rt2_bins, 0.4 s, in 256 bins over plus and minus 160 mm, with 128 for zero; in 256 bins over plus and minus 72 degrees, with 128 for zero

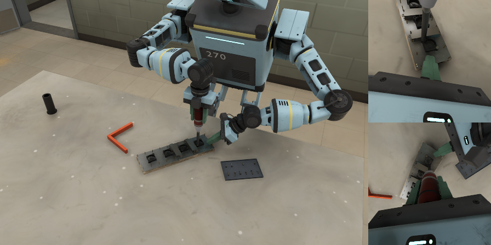R 484 18 171, 1 0 -100, -2 100 0, 37. L 443 57 30, 27 -70 -67, -94 -35 -1, 0. Base. Camera 1352 357 921, -70 -32 -64, -42 91 0

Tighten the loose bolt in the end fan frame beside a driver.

0 128 127 127 128 128 128 193 128 128 128 128 128 128 255 128 128 128
